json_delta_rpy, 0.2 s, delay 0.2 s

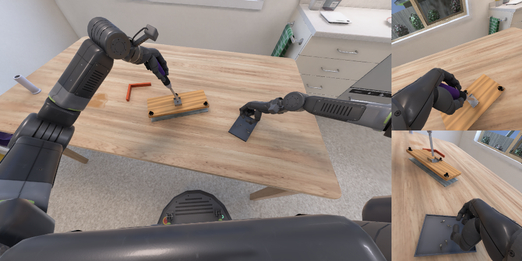R 482 -270 34, -13 28 -95, 87 49 2, 2, tips 17 35 106, 18 59 107, 6 43 74, -10 40 66, -22 39 60. L 587 93 223, -2 -34 -94, -99 12 -3, 21, tips 15 -28 123, 23 -62 124, 6 -67 124, -11 -43 57, -22 -42 51. Base. Head -3 53. Camera 109 -5 557, 53 -3 -85, -6 -100 0

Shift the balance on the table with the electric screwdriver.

{"right": {"grip": 0.01}, "left": {"position": {"x": 2.5, "y": -13.1, "z": 2.2}, "rotation": {"roll": 4.1, "pitch": -0.1, "yaw": -8.3}, "grip": 0.06}}
